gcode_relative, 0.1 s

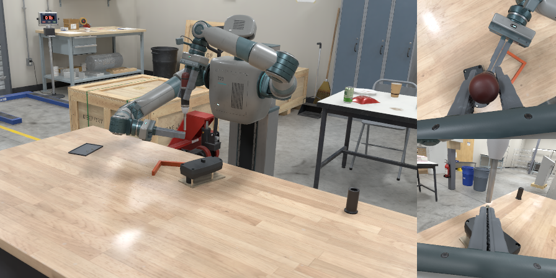R 575 62 182, -57 81 -13, 82 58 -1, 2. L 576 67 345, 30 -11 -95, -35 -94 0, 33. Camera 1917 1129 730, -78 -54 -31, -58 81 3

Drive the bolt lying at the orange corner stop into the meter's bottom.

T1 G91 G1 X-0.3 Y-0.1 Z0.5 A0.0 B0.0 C0.0 S0.0
T2 G91 G1 X0.3 Y0.1 Z-2.0 A0.0 B0.0 C0.0 S15.3
